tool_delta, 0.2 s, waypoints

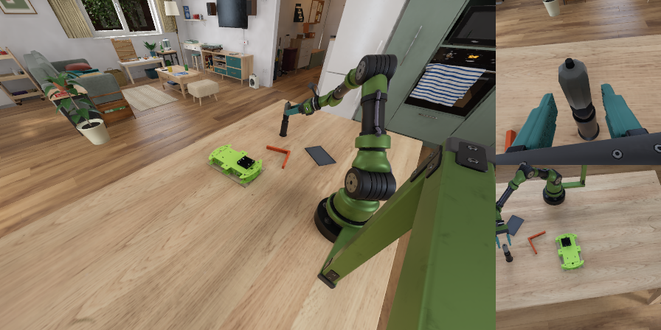R 236 390 873, -72 49 49, 55 -1 83, 56. Camera 553, 0 67 74, 100 0 0

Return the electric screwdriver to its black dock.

R503501478500500500500
